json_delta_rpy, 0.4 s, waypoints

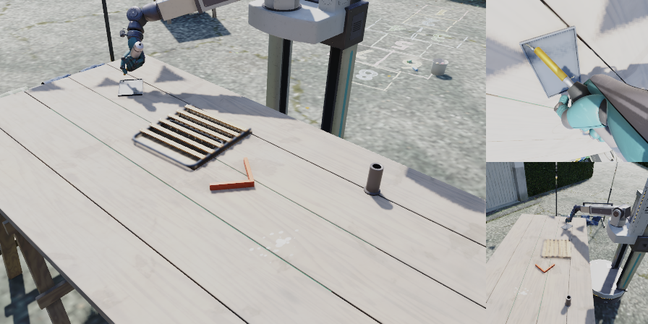R 612 -337 94, 93 16 -33, -36 48 -80, 0, tips 35 65 102, 19 31 74, 5 28 74, -8 26 69, -21 27 69. Base. Camera 1573 1208 853, -61 -56 -56, -68 73 1

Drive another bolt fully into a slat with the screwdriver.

{"arm": {"position": {"x": -14.8, "y": 19.8, "z": -33.3}, "rotation": {"roll": -12.9, "pitch": 5.8, "yaw": 8.6}, "thumb": {"thumb_x": -2.3, "thumb_y": 3.3, "thumb_z": -1.5}, "index": {"index_x": 1.0, "index_y": -1.0, "index_z": -8.0}, "middle": {"middle_x": 0.0, "middle_y": -0.4, "middle_z": -1.8}, "ring": {"ring_x": -0.3, "ring_y": 3.0, "ring_z": -16.0}, "little": {"little_x": 3.0, "little_y": 1.0, "little_z": -17.9}}}
